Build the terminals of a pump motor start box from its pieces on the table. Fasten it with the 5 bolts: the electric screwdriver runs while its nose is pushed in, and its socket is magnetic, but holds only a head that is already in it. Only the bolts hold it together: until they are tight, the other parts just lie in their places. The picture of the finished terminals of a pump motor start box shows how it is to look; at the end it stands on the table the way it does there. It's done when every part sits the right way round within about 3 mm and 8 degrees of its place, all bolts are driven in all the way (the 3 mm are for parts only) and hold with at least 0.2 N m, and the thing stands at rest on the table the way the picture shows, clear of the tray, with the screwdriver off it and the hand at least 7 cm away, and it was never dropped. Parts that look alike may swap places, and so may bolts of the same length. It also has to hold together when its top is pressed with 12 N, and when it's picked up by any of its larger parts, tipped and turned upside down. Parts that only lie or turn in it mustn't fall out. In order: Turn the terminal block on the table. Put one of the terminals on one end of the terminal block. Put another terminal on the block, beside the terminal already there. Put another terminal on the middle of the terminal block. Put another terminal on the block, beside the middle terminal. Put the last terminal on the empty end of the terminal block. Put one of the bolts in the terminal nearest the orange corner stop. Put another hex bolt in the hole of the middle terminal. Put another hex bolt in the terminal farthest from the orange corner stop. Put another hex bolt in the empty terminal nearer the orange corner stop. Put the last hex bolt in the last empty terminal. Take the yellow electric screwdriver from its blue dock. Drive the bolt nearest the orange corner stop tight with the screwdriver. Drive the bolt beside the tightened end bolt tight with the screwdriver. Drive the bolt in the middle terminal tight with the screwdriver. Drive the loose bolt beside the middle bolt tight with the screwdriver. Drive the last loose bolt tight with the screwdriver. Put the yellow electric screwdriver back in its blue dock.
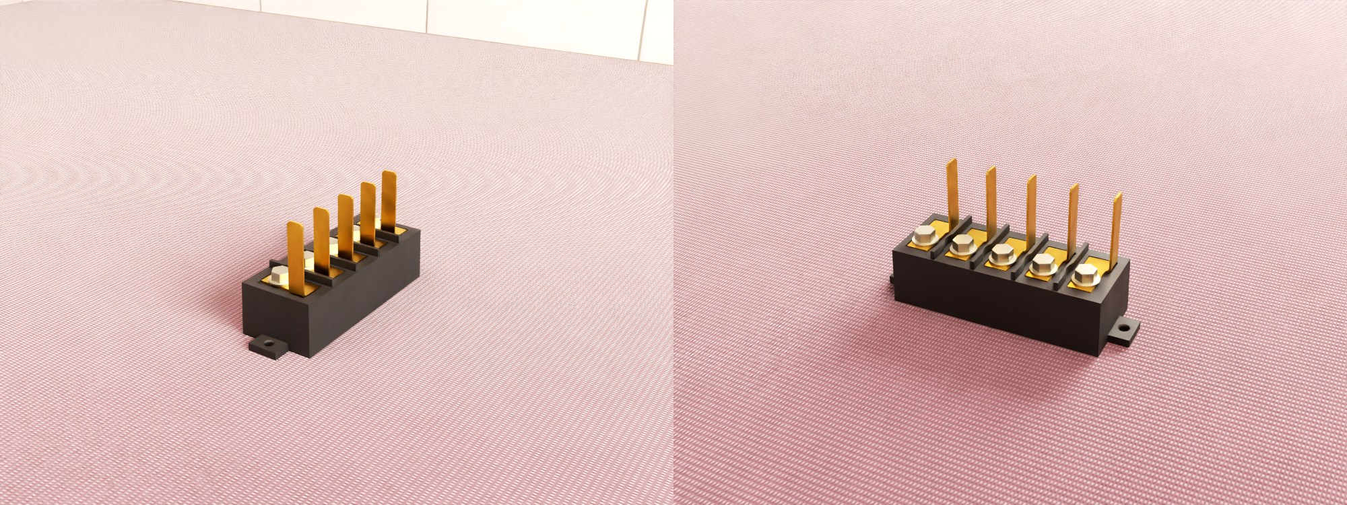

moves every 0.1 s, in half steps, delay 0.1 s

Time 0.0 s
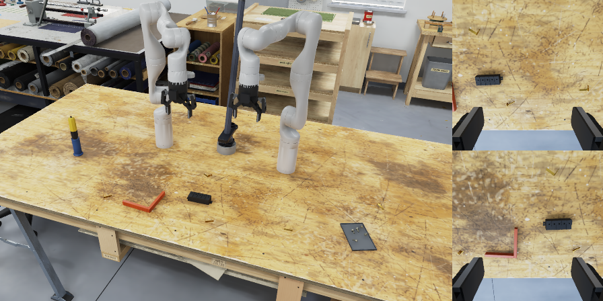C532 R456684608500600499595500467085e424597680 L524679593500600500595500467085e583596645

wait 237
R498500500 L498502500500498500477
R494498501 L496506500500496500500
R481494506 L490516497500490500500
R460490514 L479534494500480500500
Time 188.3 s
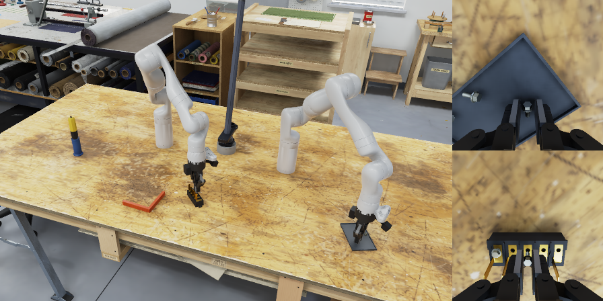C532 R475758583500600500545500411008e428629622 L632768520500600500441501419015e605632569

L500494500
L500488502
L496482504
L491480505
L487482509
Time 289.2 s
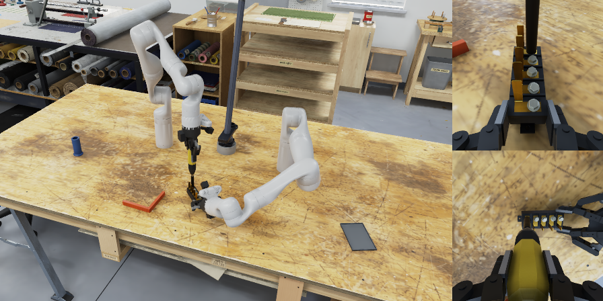C532 R469723590501600500545499411030e421611644 L477766572461549578589500545036e578707540

hold
hold
hold
hold
hold
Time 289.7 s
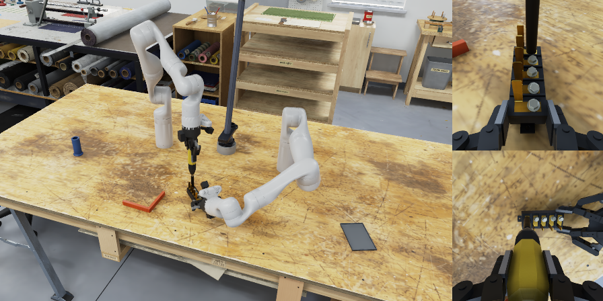C532 R469723590501600500545499411030e421611644 L477766572461549578589500545036e578707540

hold
hold
hold
hold
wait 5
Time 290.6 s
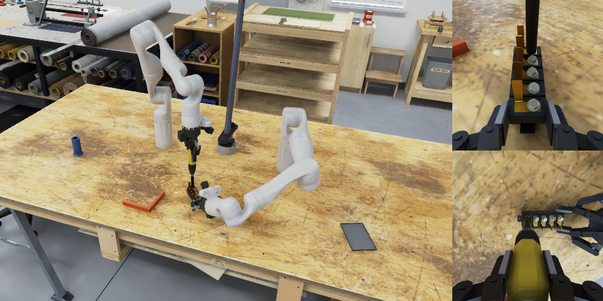C532 R469723590501600500545499411030e421611644 L477766572461549578589500545036e578707540

hold
hold
hold
hold
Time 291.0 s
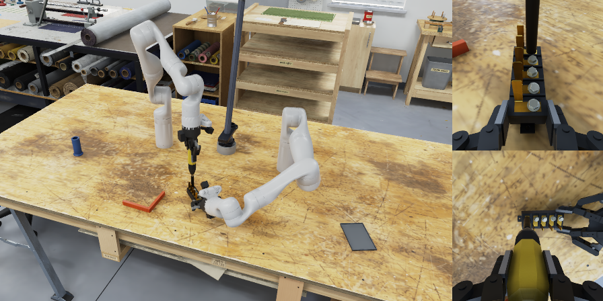C532 R469723590501600500545499411030e421611644 L477766572461549578589500545036e578707540

hold
hold
hold
hold
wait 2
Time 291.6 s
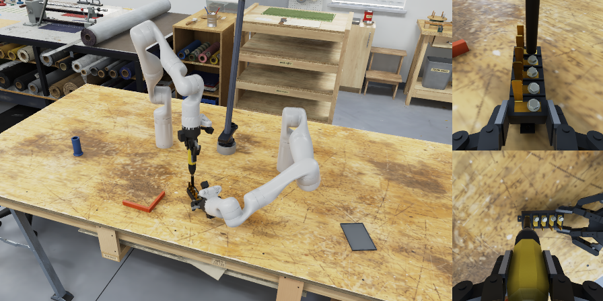C532 R469723590501600500545499411030e421611644 L477766572461549578589500545036e578707540

hold
hold
hold
hold
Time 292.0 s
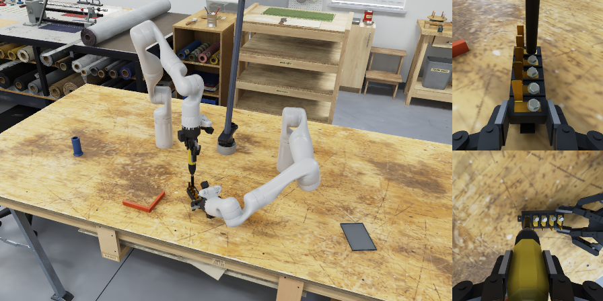C532 R469723590501600500545499411030e421611644 L477766572461549578589500545036e578707540

hold
hold
hold
hold
hold
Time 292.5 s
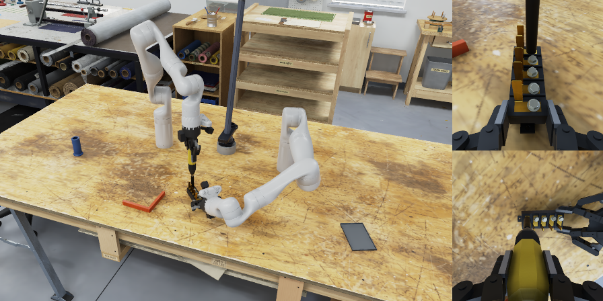C532 R469723590501600500545499411030e421611644 L477766572461549578589500545036e578707540

hold
hold
hold
hold
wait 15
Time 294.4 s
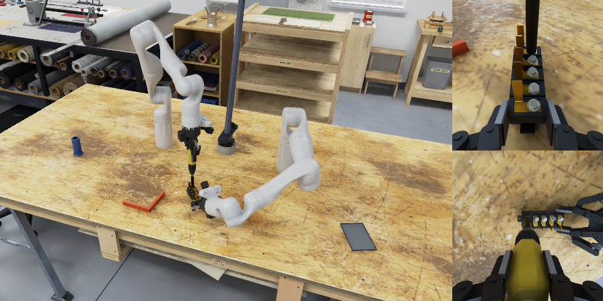C532 R469723590501600500545499411030e421611644 L477766572461549578589500545036e578707540

hold
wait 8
R500492500
hold
R500496500
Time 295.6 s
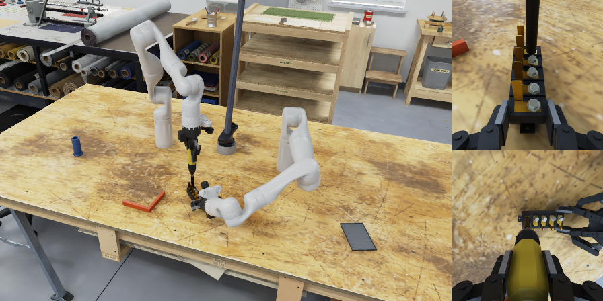C532 R470723590501600500545499411030e421611644 L477767572461549578589499545036e578707540

R500498500
R500500500
R500500500
R500502500
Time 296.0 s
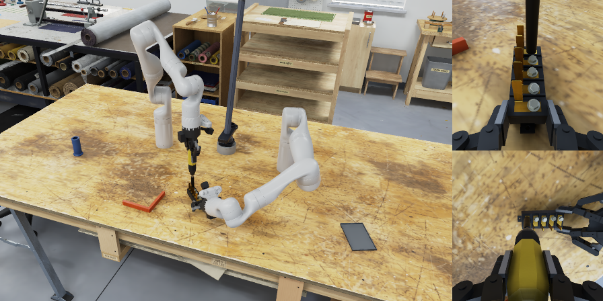C532 R470724590501600499545499411030e421611644 L478767572461549578589499545036e579707540

R500504502
R500504502
R500506502 L500500498498500500500
R500506500 L500502498
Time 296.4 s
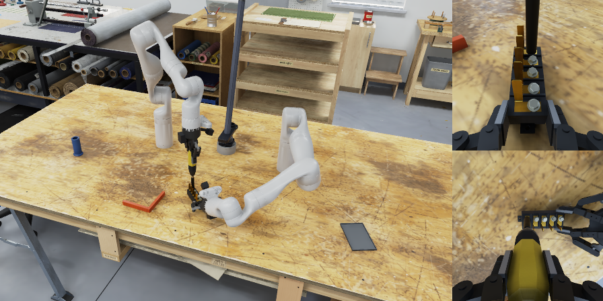C532 R470725590501600499545499411030e421612643 L478768572461551577589500545036e579706540

R500508500 L500502498498500500500
R500506500 L500502498
L500504496498500500500
R500502500
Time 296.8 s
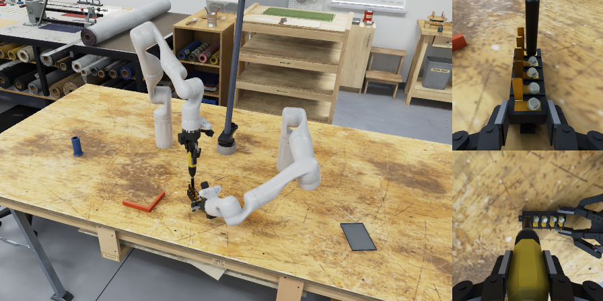C532 R470726590501600500545500411030e421612643 L478768572461552576589500545036e579706540

L502504496498500500500
L502506496496500500500
hold
hold
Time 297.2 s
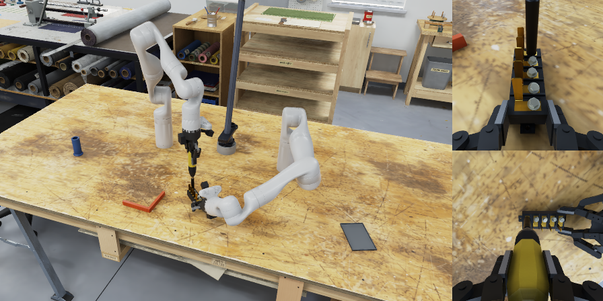C532 R470726590501600500545500411030e421612643 L478768572461552576589500545036e579706540

L500506496
hold
hold
hold
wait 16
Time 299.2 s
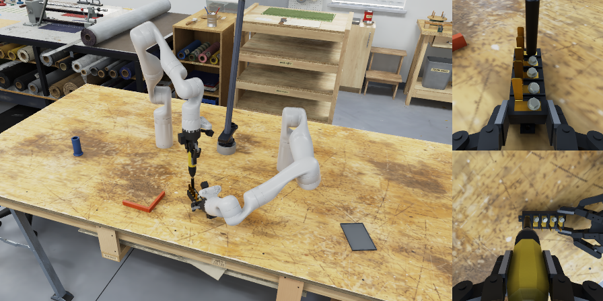C532 R470726590501600500545499411030e421612643 L478768572462552576589500545036e578705540

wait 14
L502506498
L502508498
hold
R500500500 L502510496
R500496500 L502512496
R500490500
R500484498 L500512496
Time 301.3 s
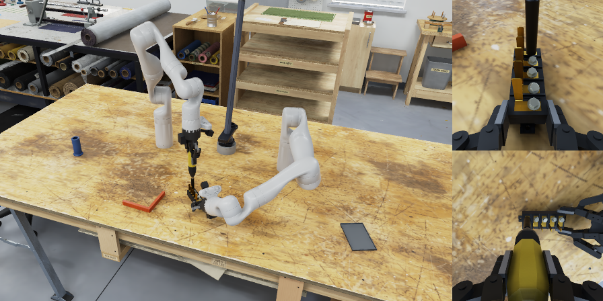C532 R470726590501600499545499411030e421612643 L478768572461552576589500545036e578706540

R500484498
R500490498
hold
hold
hold
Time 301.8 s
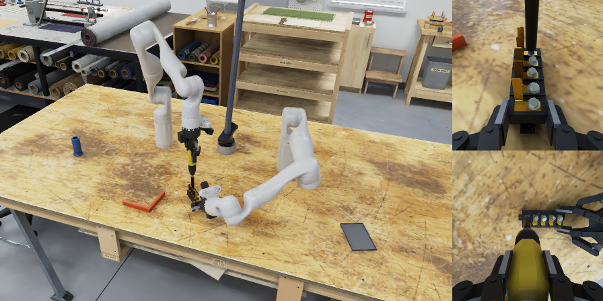C532 R470724590501600500545499411030e421612643 L478768572462552576589500545036e578705540

R500498500
hold
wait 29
R500494500
R500492500
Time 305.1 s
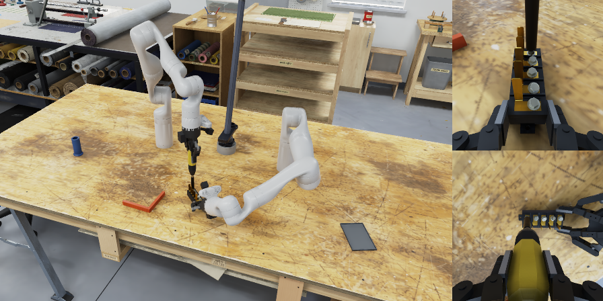C532 R470723590501600500545499411030e421611644 L478768572462552576589500545036e578705540

R500488500
R500490500
R500492500
hold
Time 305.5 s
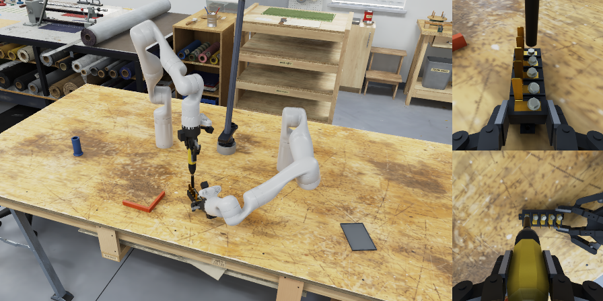C532 R469722590501600500545499411030e421611644 L478768572462552576589500545036e578705540

hold
hold
hold
hold
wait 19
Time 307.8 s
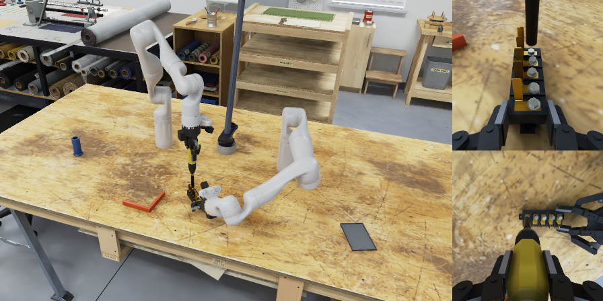C532 R469722590501600500545499411030e421611644 L478768572462552576589500545036e578705540

hold
R502498496500500502500
R509498493502500504500
R518500484503500506500
R523500476505500509500
R525500474505500509500
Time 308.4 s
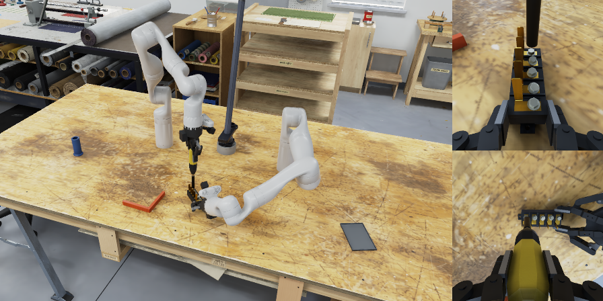C532 R472722588497600501545502411030e425614639 L478768572462552576589500545036e578705540

R522500478505500509500
R514502485
R505504494
R500504498
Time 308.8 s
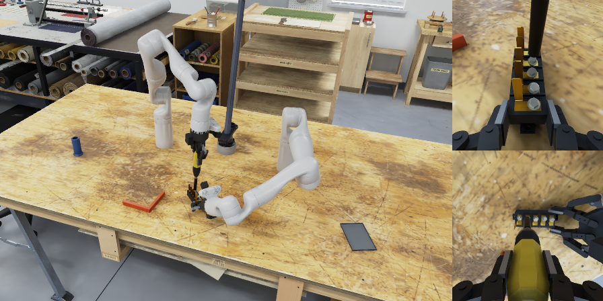C532 R475722584492600505545507411030e430618634 L478768572462552576589500545036e578705540

R500504500
R500504500
R500506502
R500504502
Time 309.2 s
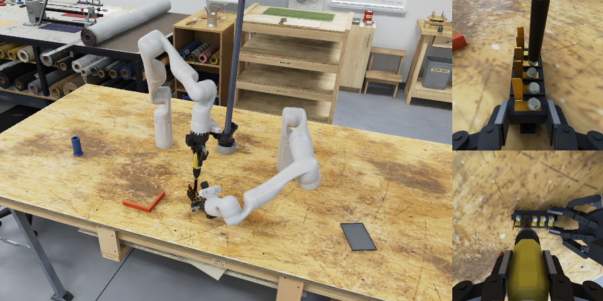C532 R476724584493600504545507411030e430618634 L478768572462552576589500545036e578705540

R498504502
R496504504498500498500
R489504505498500496500
R485502509495500489500
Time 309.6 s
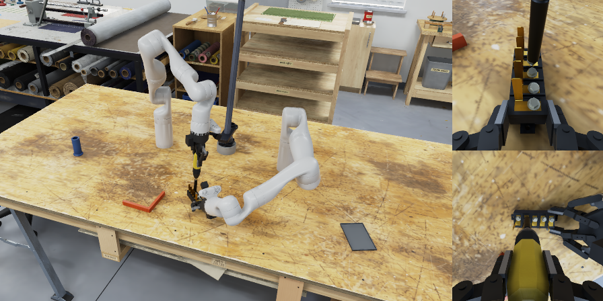C532 R475724584493600503545506411030e428617635 L477768572462552576589500545036e578705540

R481502510493500487500
R485504507495500489500
R492508503
R498510502
